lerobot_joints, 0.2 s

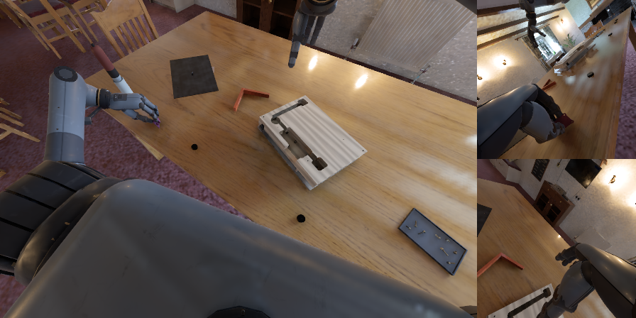R joints 98 40 -68 80 -110 83 -119, 605 42 277, 0 0 -100, 100 0 0, 96, tips 17 -13 122, 29 106 123, 6 107 125, -18 107 121. L joints -13 43 39 97 100 -94 -69, 396 497 38, 20 -27 -94, -54 77 -34, 7, tips 16 -35 124, 25 -59 125, 6 -59 125, -13 -40 66. Torso joints 554. Base. Head 21 62. Camera 110 23 529, 44 17 -88, 36 -93 0
{"right_j1.pos": 98.2, "right_j2.pos": 40.2, "right_j3.pos": -68.1, "right_j4.pos": 80.2, "right_j5.pos": -110.1, "right_j6.pos": 83.2, "right_j7.pos": -118.7, "right_grip.pos": 100, "right_thumb_x.pos": 16.9, "right_thumb_y.pos": -12.6, "right_thumb_z.pos": 122.0, "right_index_x.pos": 29.1, "right_index_y.pos": 106.0, "right_index_z.pos": 123.5, "right_middle_x.pos": 5.6, "right_middle_y.pos": 106.9, "right_middle_z.pos": 124.6, "right_ring_x.pos": -18.0, "right_ring_y.pos": 106.8, "right_ring_z.pos": 121.1, "left_j1.pos": -12.9, "left_j2.pos": 43.1, "left_j3.pos": 38.7, "left_j4.pos": 96.6, "left_j5.pos": 100.5, "left_j6.pos": -93.9, "left_j7.pos": -69.4, "left_grip.pos": 7, "left_thumb_x.pos": 16.4, "left_thumb_y.pos": -35.3, "left_thumb_z.pos": 123.7, "left_index_x.pos": 24.6, "left_index_y.pos": -59.2, "left_index_z.pos": 125.1, "left_middle_x.pos": 5.6, "left_middle_y.pos": -58.6, "left_middle_z.pos": 124.9, "left_ring_x.pos": -13.1, "left_ring_y.pos": -40.0, "left_ring_z.pos": 66.5, "t1.pos": 553.8, "forward.pos": 0.0, "left.pos": 0.0, "turn_left.pos": 0.0, "pan.pos": 21.0, "tilt.pos": 62.2}

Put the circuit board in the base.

{"right_j1.pos": 98.3, "right_j2.pos": 40.2, "right_j3.pos": -68.1, "right_j4.pos": 80.2, "right_j5.pos": -110.1, "right_j6.pos": 83.2, "right_j7.pos": -118.7, "right_grip.pos": 100, "right_thumb_x.pos": 16.8, "right_thumb_y.pos": -12.6, "right_thumb_z.pos": 122.0, "right_index_x.pos": 29.1, "right_index_y.pos": 105.9, "right_index_z.pos": 123.5, "right_middle_x.pos": 5.6, "right_middle_y.pos": 106.9, "right_middle_z.pos": 124.6, "right_ring_x.pos": -18.0, "right_ring_y.pos": 106.8, "right_ring_z.pos": 121.1, "left_j1.pos": -12.9, "left_j2.pos": 43.2, "left_j3.pos": 38.6, "left_j4.pos": 96.6, "left_j5.pos": 100.4, "left_j6.pos": -93.8, "left_j7.pos": -69.4, "left_grip.pos": 7, "left_thumb_x.pos": 16.5, "left_thumb_y.pos": -35.0, "left_thumb_z.pos": 123.8, "left_index_x.pos": 24.6, "left_index_y.pos": -58.2, "left_index_z.pos": 124.1, "left_middle_x.pos": 5.6, "left_middle_y.pos": -58.2, "left_middle_z.pos": 124.4, "left_ring_x.pos": -13.4, "left_ring_y.pos": -40.5, "left_ring_z.pos": 66.8, "t1.pos": 553.7, "forward.pos": 0.0, "left.pos": 0.0, "turn_left.pos": 0.0, "pan.pos": 21.0, "tilt.pos": 62.2}
